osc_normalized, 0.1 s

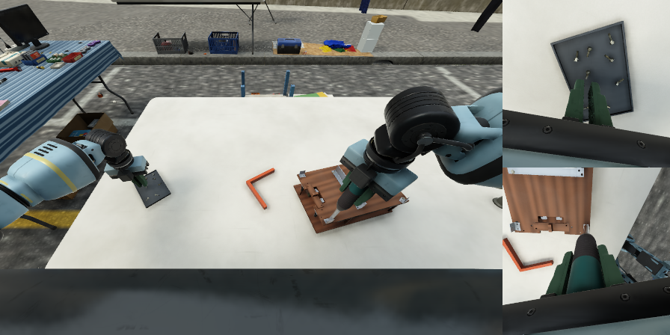R 370 -236 240, 0 -1 -100, -86 -51 0, 33. L 531 411 40, 0 -1 -100, 19 -98 1, 8. Base. Camera 158 0 606, 62 0 -78, 0 -100 0

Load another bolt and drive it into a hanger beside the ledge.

[0.000, 0.000, 0.000, 0.000, 0.000, 0.000, 0.98, 0.000, 0.000, 0.000, 0.000, 0.000, 0.000, 0.83, 0.000, 0.000, 0.000]
